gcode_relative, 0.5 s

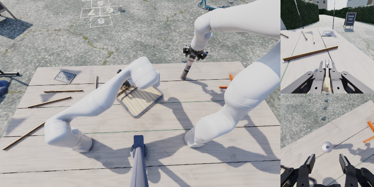R 512 -362 253, 36 -21 -91, -51 -86 0, 63. L 469 166 87, 26 90 -35, 96 -28 0, 6. Camera -92 -3 811, 52 -2 -85, -4 -100 0

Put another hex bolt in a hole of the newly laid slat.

T2 G91 G1 X-74.2 Y-16.3 Z-23.2 A1.4 B-0.6 C8.3 S5.0
